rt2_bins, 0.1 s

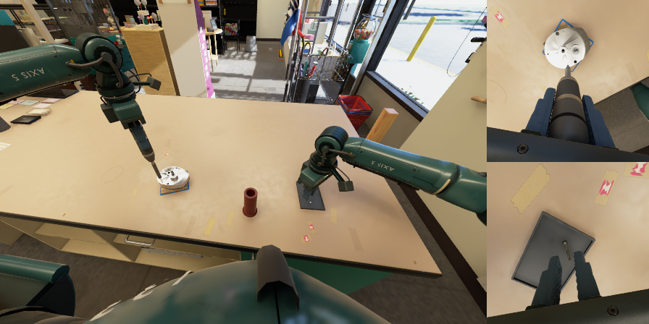R 471 -154 40, -1 0 -100, -70 71 0, 18. L 454 340 213, -1 1 -100, -71 -71 0, 32. Base. Camera 111 11 500, 72 10 -69, 14 -99 0

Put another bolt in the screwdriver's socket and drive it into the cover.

0 128 128 128 128 128 128 214 129 128 126 128 128 128 255 128 128 128
